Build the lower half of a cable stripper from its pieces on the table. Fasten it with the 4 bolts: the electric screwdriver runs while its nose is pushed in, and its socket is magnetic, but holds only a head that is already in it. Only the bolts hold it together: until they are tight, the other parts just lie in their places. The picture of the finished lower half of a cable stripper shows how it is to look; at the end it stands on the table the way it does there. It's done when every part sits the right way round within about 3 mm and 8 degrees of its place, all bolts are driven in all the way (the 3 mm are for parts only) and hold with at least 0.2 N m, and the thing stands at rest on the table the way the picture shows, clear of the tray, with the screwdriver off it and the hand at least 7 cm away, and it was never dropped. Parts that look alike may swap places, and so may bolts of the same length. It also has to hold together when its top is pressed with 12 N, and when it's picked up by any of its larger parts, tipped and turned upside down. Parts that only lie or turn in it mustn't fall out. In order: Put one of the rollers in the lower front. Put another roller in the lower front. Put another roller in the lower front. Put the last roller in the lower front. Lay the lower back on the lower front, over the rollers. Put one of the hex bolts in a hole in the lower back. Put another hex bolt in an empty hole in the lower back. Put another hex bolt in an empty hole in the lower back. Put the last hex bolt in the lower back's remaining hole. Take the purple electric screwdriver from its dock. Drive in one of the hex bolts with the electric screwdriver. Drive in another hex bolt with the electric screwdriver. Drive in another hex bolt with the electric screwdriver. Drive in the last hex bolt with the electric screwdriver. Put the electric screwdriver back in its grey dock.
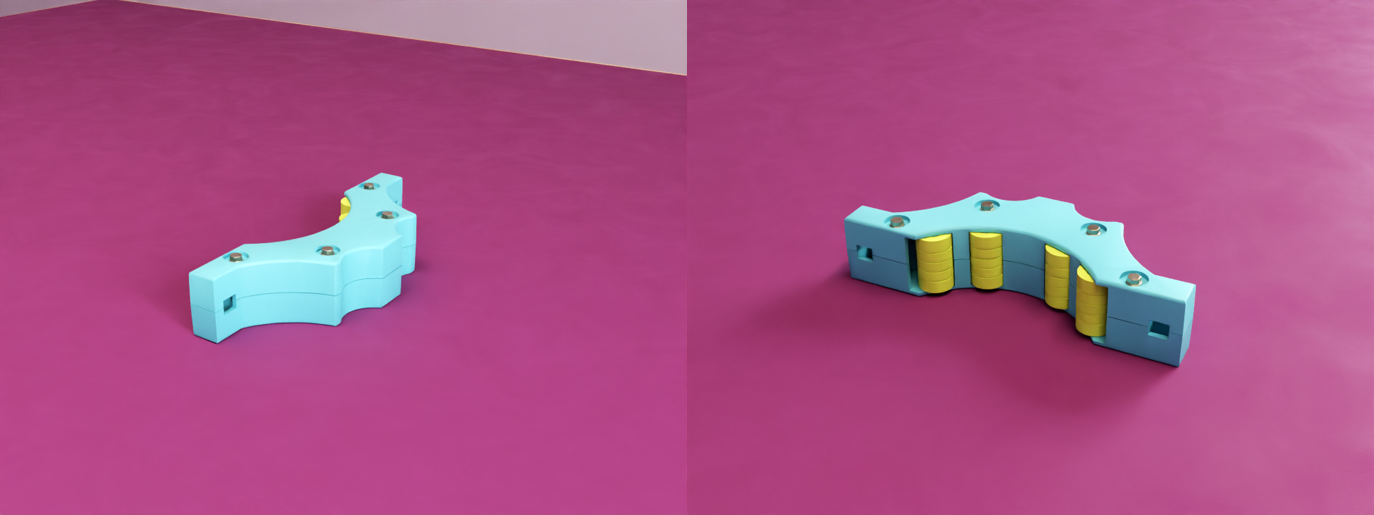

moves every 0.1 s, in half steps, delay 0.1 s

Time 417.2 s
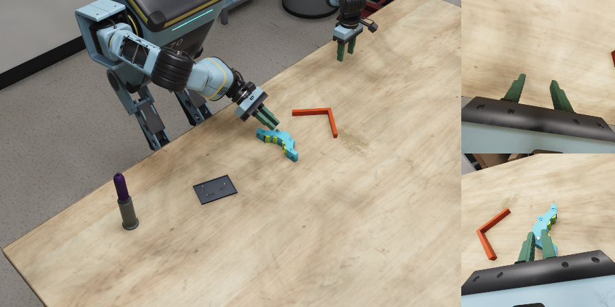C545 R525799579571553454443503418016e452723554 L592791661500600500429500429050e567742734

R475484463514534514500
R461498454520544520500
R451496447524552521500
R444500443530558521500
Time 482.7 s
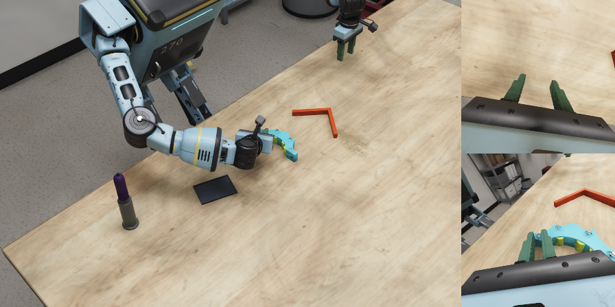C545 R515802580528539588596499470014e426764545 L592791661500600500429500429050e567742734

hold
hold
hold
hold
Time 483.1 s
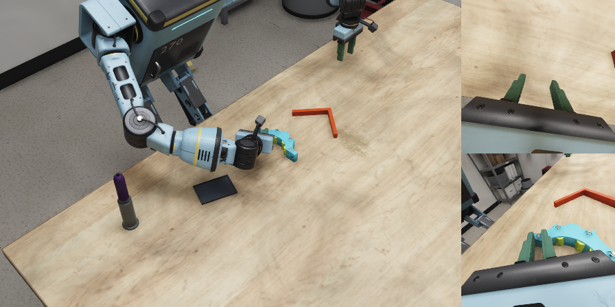C545 R515802580528539588596499470014e426764545 L592791661500600500429500429050e567742734

hold
hold
hold
hold
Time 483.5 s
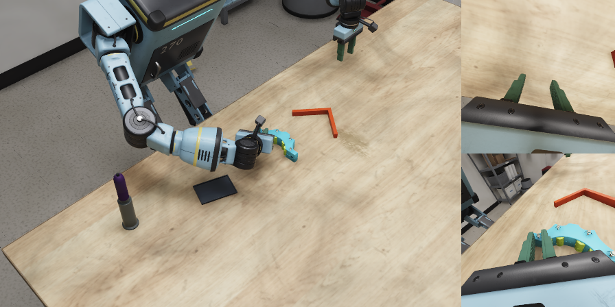C545 R515802580528539588596499470014e426764545 L592791661500600500429500429050e567742734

hold
hold
hold
hold
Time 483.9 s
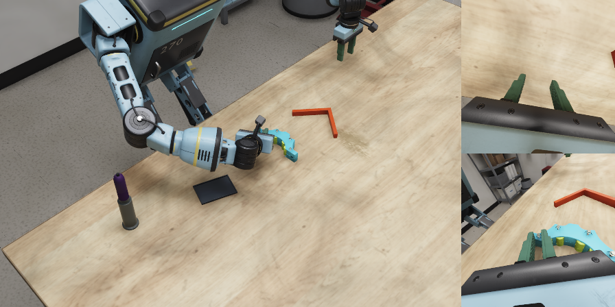C545 R515802580528539588596499470014e426764545 L592791661500600500429500429050e567742734

hold
hold
hold
hold
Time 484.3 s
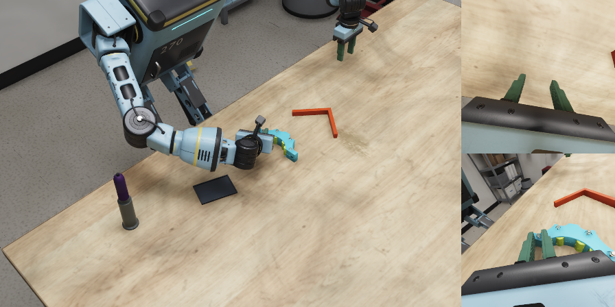C545 R515802580528539588596499470014e426764545 L592791661500600500429500429050e567742734

hold
hold
hold
hold
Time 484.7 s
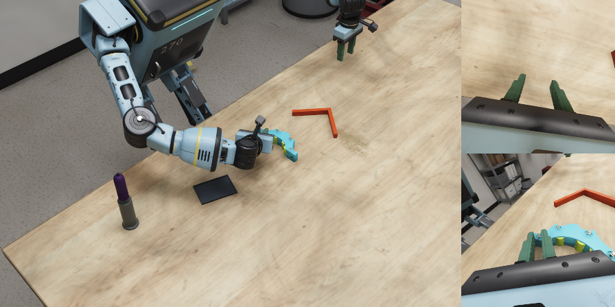C545 R515802580528539588596499470014e426764545 L592791661500600500429500429050e567742734

hold
hold
hold
hold
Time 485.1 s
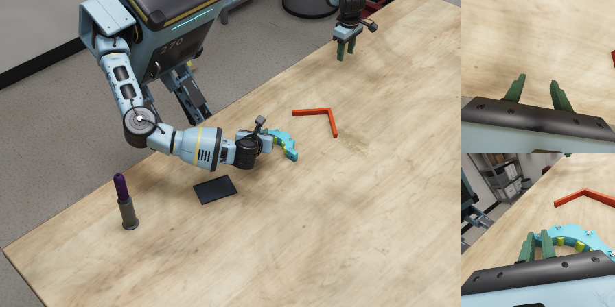C545 R515802580528539588596499470014e426764545 L592791661500600500429500429050e567742734

hold
hold
hold
R500498500 L499500499500498500460
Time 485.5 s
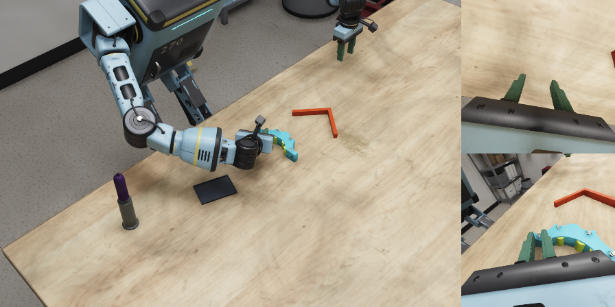C545 R515802580528539588596499470014e426764545 L592791661500600500429500429050e567742734

R500494500 L496500496499492499460
R500490500 L490502490496482496460
R500484500 L485502484496470493471
R497476497499500501500 L480504477494460489500
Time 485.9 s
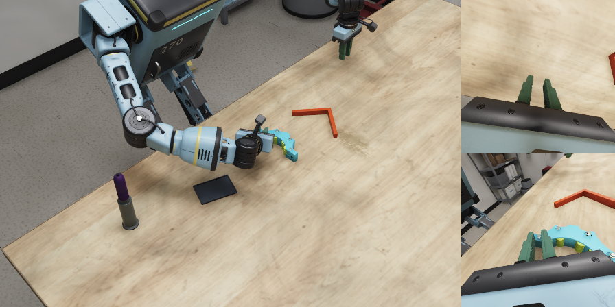C545 R515801580528539588595499470014e425763544 L590791659502600498437500422008e567742734

R490470490496500501500e487474484 L473504470493448487500
R480468480491502503540 L468504467493440484500
R466466469486504506540 L465502467496434482500
R451462459482504507538 L465502467497432480500
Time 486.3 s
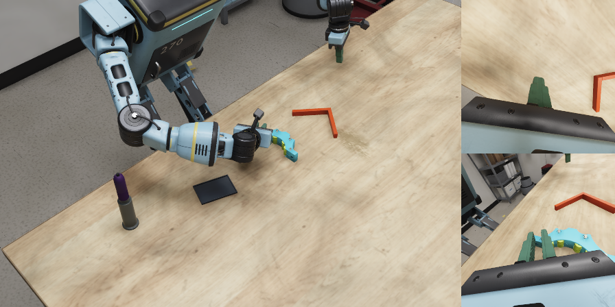C545 R513795578528542586595499470019e422759541 L585792654512599497467501406000e568744732

R440460450479504507500 L465502464497430480500
R434462444477504508500 L466502466500430480500e515520427
R430464440476506510500e431444481 L465504470504430482500e513514417
R427464437476506510500 L463504471507432482500e512498410
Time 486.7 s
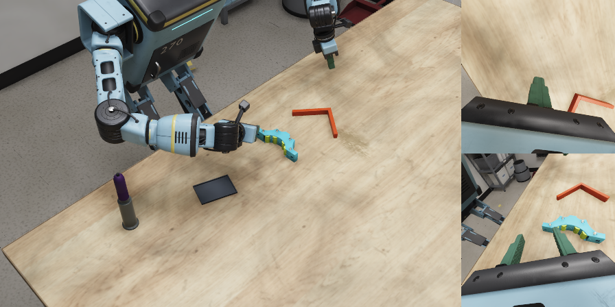C545 R500787567528557577594500466057e409749536 L578792646527596506519501402000e571748719

R424462437476506510500 L462504473510432482500e509484407
R424462440476504510500 L462504473511430483500e505474405
R428458441476504510500 L458506474514430486500e501460404
R428460441477504511500 L456504476516430487500e495452407
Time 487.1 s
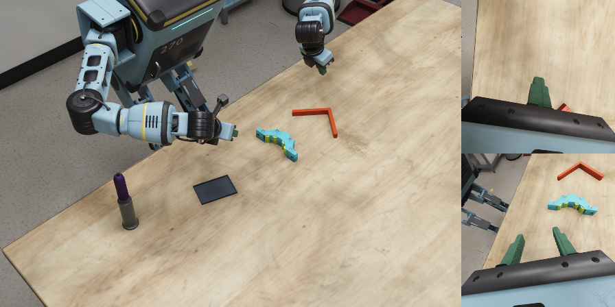C545 R484778553527572564592499462057e394738534 L569793640531591528565501424000e573746699

R426464439477506511500 L456502473516430490500e488456411
R424468437477506511500 L455500471517432492500e482468416
R423468439477506511500 L454500467518432493500e478474421
R421468440477504511500 L456500461520430497500e474474425
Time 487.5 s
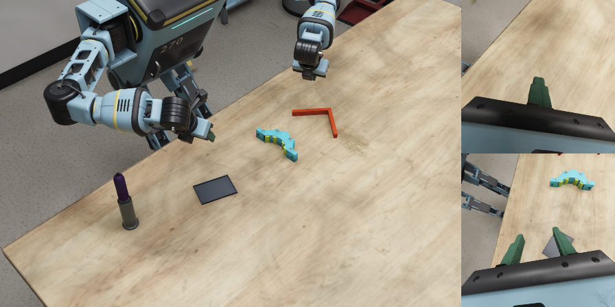C545 R465769538523585547590500457057e378729536 L558794634514582555597501474000e569735675

R420472436476504513500 L462500459520430500500e471472430
R421476434477506514500 L466502457518432502500e469476438
R421476434477506514500 L469504454518432504500e469486443
R424474434477506514500 L469502452518432507500
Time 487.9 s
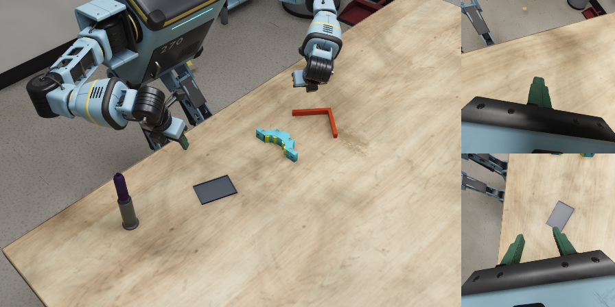C545 R450764526517593533589500454057e371726538 L551794626486574566598501520000e564731663

R426474436479506513500 L471500450515432510500e480526469
R427472437477504511500 L472498446514432511500
R427478440477504514500 L472502440513432513500
R430484443480506514500 L472504438513432516500
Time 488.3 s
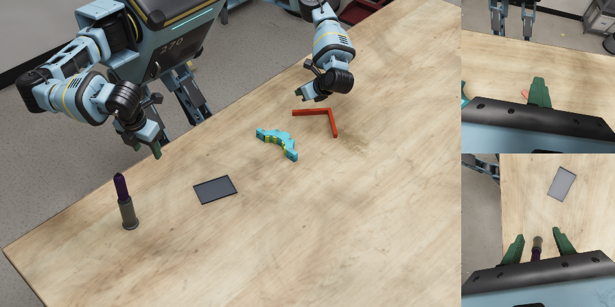C545 R431757510508599513587500450057e363725542 L544794613444562554570501571000e558738654

R437490450483504511500 L474502436511432517500
R448496459486504508500 L475502438507432518500
R465502470490502507500 L478502438504430518500e522544543
R482504481494500503500 L479502436503430520500e526556558
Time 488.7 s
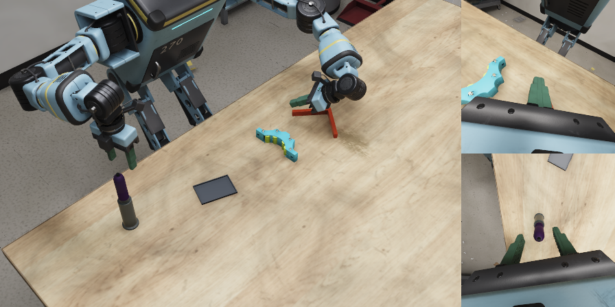C545 R419756501501600503585500447057e360725543 L539794600418551527531501595000e558744655

R492502491 L484504435500430520500e525562571
R497500497 L485502436496432518500e519564574
L484502438494438517500e508568568
L485506442494444514500e498566555
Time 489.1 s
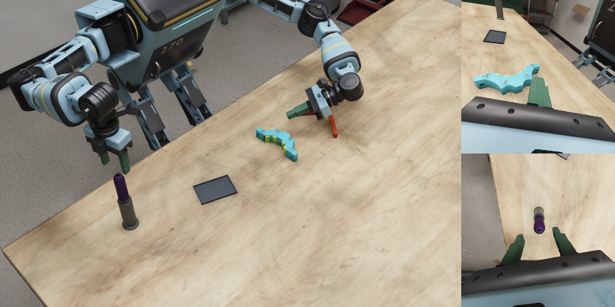C545 R416756498500600500585500447057e359725544 L534795584410537476474500597000e563761672

L490512453494456511500
L495510466494468508500
L492510477496480504500
L490508487497490500500
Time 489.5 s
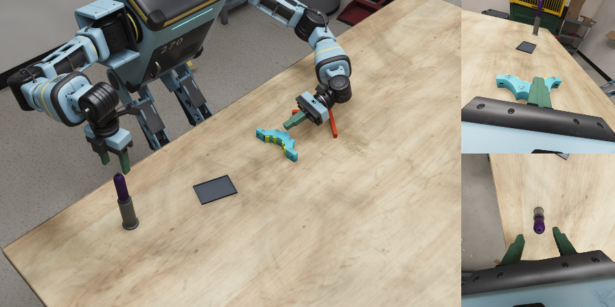C545 R417756498500600500585500447057e359725544 L532797576418529451449499586000e562768677

hold
L499500499500498500500
L500500500
hold
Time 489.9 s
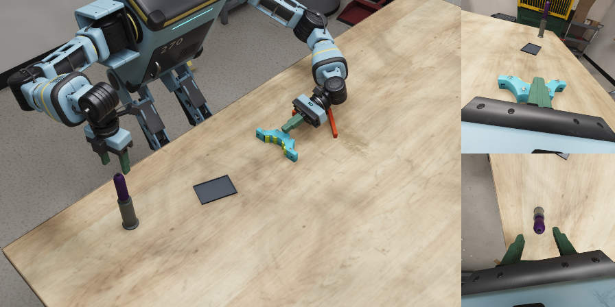C545 R417756498500600500585500447057e359725544 L531798574420528447444500583000e561769678

hold
hold
hold
hold
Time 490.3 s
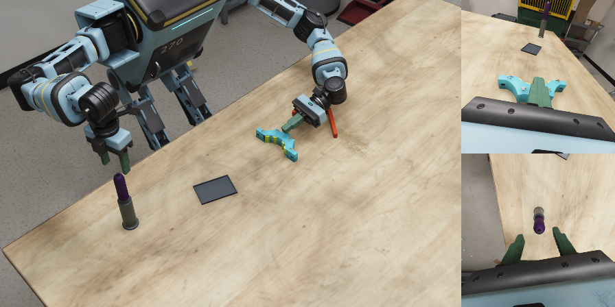C545 R417756498500600500585500447057e359725544 L531798574420528447444500583000e561769678

hold
hold
hold
hold
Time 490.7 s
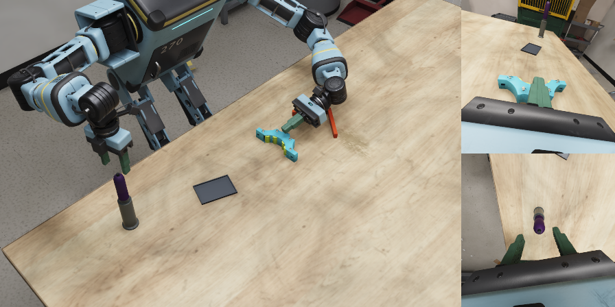C545 R417756498500600500585500447057e359725544 L531798574420528447444500583000e561769678

hold
L500502500500502500500
L500508500500504500500
L500512500500504500500
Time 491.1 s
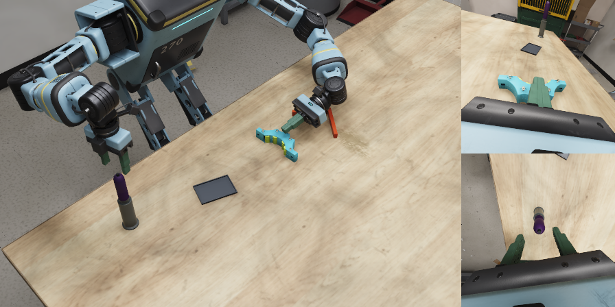C545 R417756498500600500585500447057e359725544 L531798574420528447445500583000e561769678

L500514500
L500514500
L500512500
L500512500
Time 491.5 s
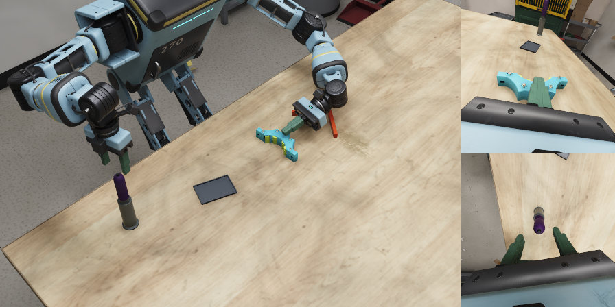C545 R417756498500600500585500447057e359725544 L531801574419528449446500584000e560770676

L500514500
L500516500500500500500
L500520500
L500524503
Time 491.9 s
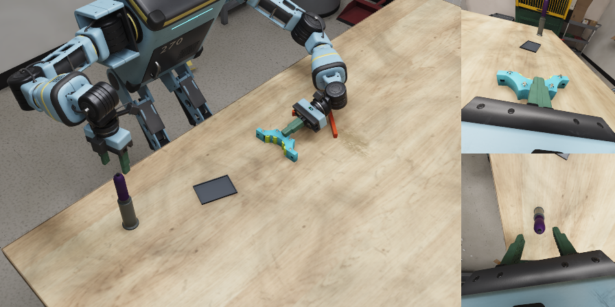C545 R416756498500600500585500447057e359725544 L531802574419526448446501584000e559772676

L500526503
L500528503
hold
hold
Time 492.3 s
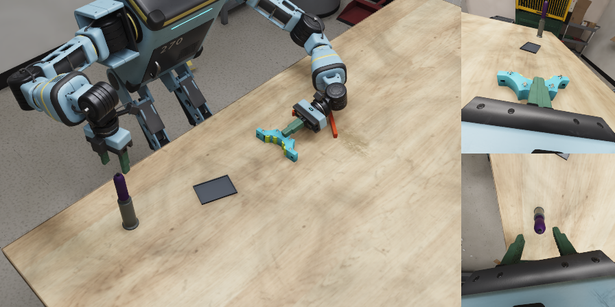C545 R416756498500600500585500447057e359725544 L531802574418525448446501584000e559772675

hold
hold
hold
hold
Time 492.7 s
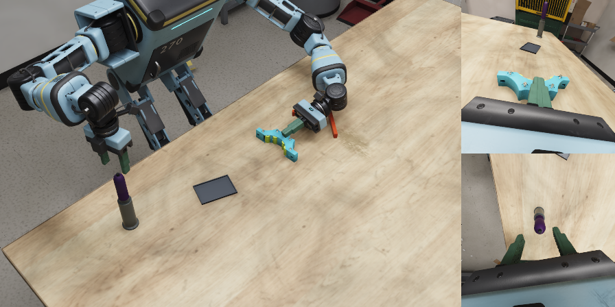C545 R416756498500600500585500447057e359725544 L531802574418525448446501584000e559772675

L500530503e460562502
hold
hold
hold
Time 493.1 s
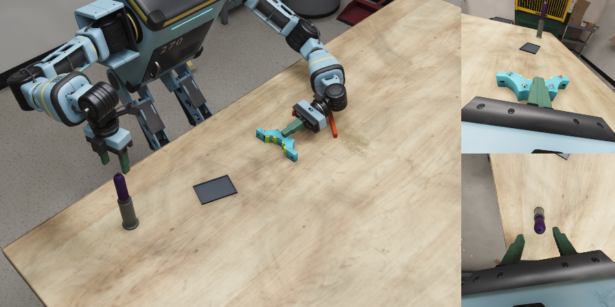C545 R416756498500600500585500447057e359725544 L531802573418524448447501585000e554779675

hold
hold
hold
hold
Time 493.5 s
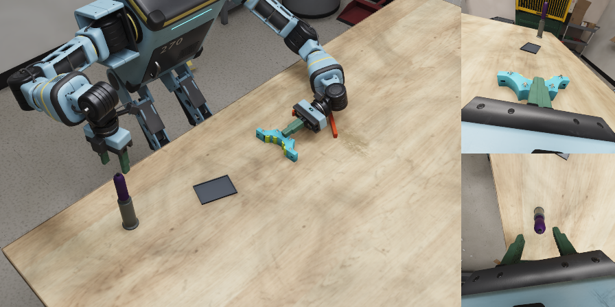C545 R416756498500600500585500447057e359725544 L531802573418524448446501584000e554780675

hold
hold
hold
R503502497500500500494
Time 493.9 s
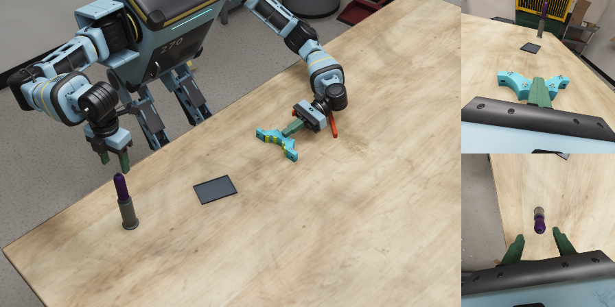C545 R416756498500600500585500447057e359725544 L531802573418524448446501584000e554780675

R503506497
R503514497
R500526494
R500538492
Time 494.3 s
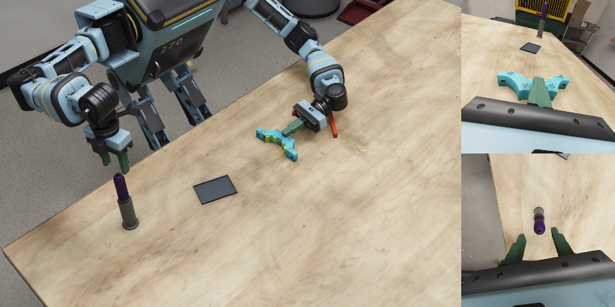C545 R416757498500600500585500447051e359726544 L531802573418524448446501584000e554780675

R500550492
R499558493
R499562496e490506504
R500560497
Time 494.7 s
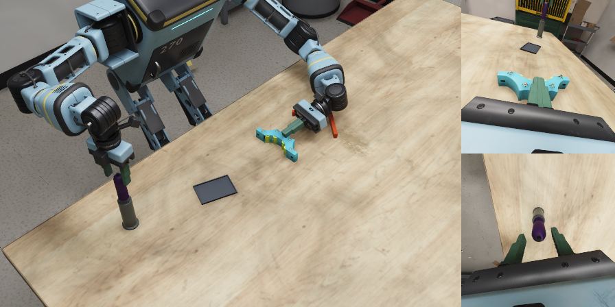C545 R416769497500600500585500447051e357729545 L531802573418524448446501584000e554779675

R503548497
R503540500
R504526499
R504514499
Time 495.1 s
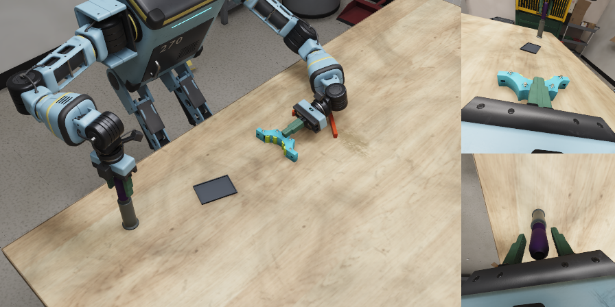C545 R416779497500600500585500447051e356730545 L531802573418524448446501584000e553779675

R504506499
R501504499
R501502499500500500460
R501502499500500500460
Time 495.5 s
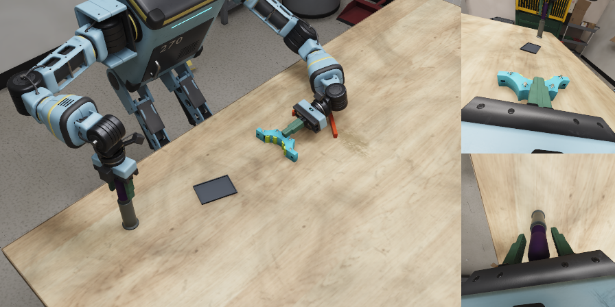C545 R416780497500600500585500447051e356730545 L531802573418524448446501584000e553779675

R501500499501500501460
R501500499501500501469
hold
hold
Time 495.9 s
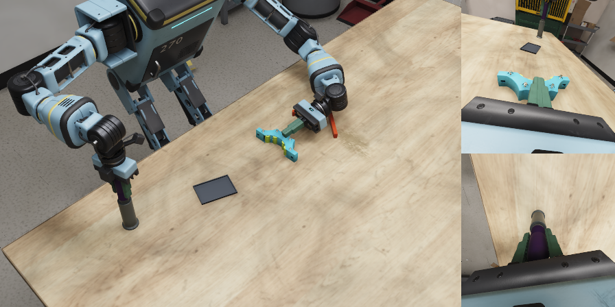C545 R416780497500600500585500447029e356730545 L531802573418524448446501584000e553779675

hold
hold
hold
hold
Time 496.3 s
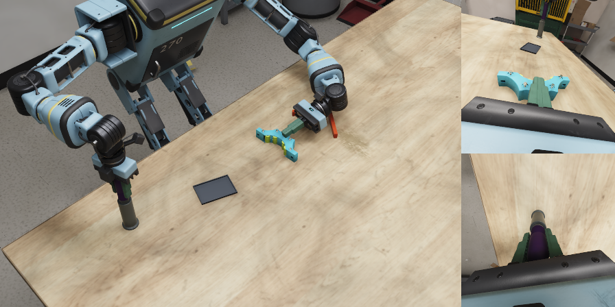C545 R416780497500600500585500447029e356730545 L531802573418524448446501584000e553779675

hold
hold
hold
hold
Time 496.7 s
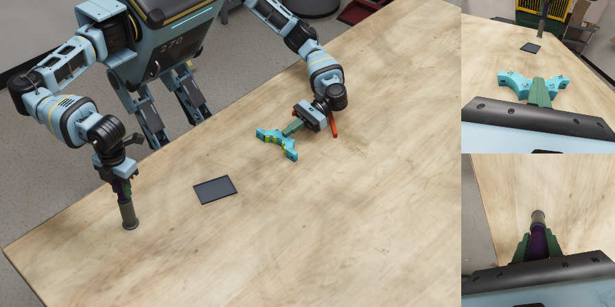C545 R416780497500600500585500447029e356730545 L531802573418524448446501584000e553779675

hold
hold
hold
hold
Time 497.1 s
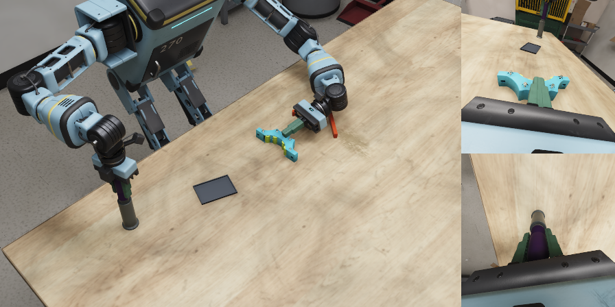C545 R416780497500600500585500447029e356730545 L531802573418524448446501584000e553779675

hold
hold
hold
hold
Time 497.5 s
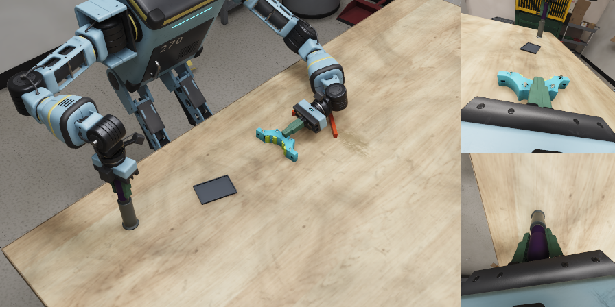C545 R416780497500600500585500447029e356730545 L531802573418524448446501584000e553779675

hold
hold
hold
hold
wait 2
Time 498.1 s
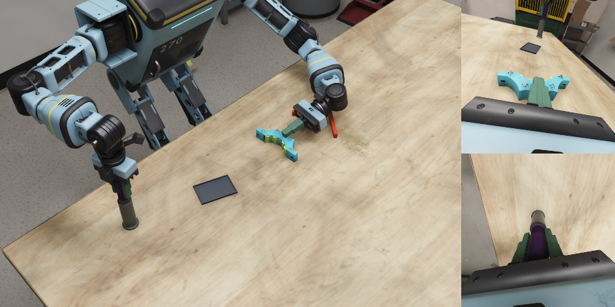C545 R416780497500600500585500447029e356730545 L531802573418524448446501584000e553779675

hold
hold
hold
hold
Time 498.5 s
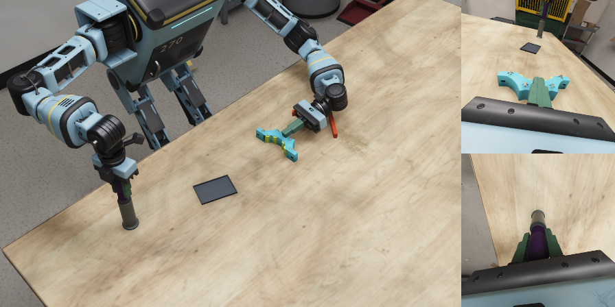C545 R416780497500600500585500447029e356730545 L531802573418524448446501584000e553779675

hold
hold
hold
hold
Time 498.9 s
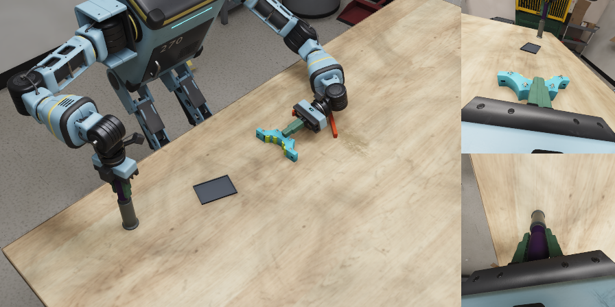C545 R416780497500600500585500447029e356730545 L531802573418524448446501584000e553779675

hold
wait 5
R499498499
R500488500
R500474500
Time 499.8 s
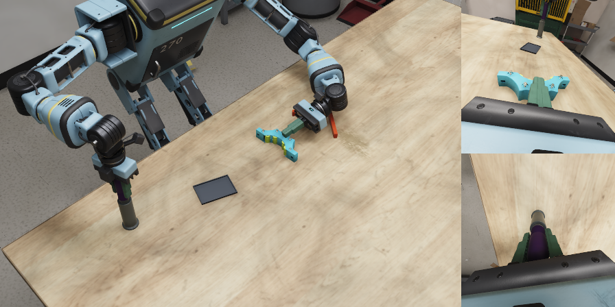C545 R416780497500600500585500447029e356730545 L531802573418524448446501584000e553779675

R501454499
R503438497
R504426496
R506422497
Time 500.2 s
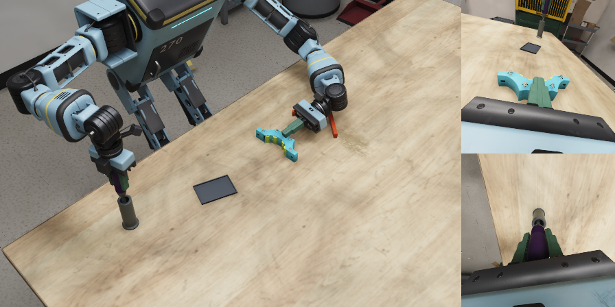C545 R416771497500600500585500447029e357729544 L531802573418524448446501584000e553779675

R510424499
R517434503e520476492
R531448514 Le503508503
R548464523e527480490
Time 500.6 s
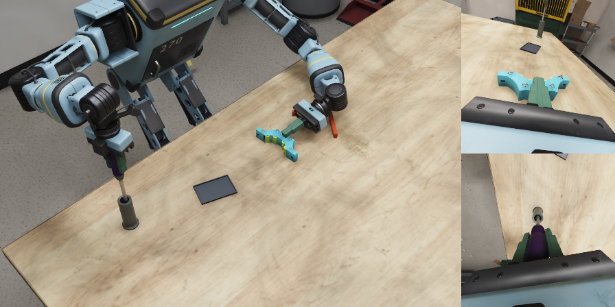C545 R418755497500600501585500447029e361724543 L531802573418524448446501584000e553778675

R563486530
R577496533
R580512539
R582512540500502500500
